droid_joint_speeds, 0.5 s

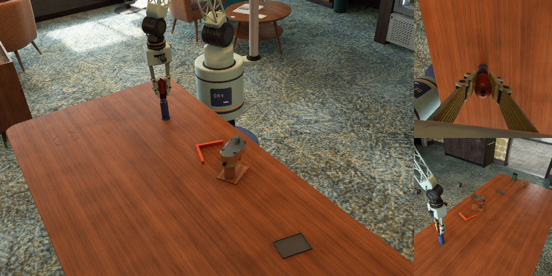R joints 37 18 134 0 28 -55, 433 -302 161, 0 -1 -100, 31 -95 1, 36. Torso joints 21. Base. Camera 2319 -59 1161, -82 -2 -57, 2 100 -6

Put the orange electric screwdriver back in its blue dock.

[0.00, 0.01, 0.01, 0.00, -0.02, 0.00, 1.00, 0.000, 0.000, 0.000, 0.000]
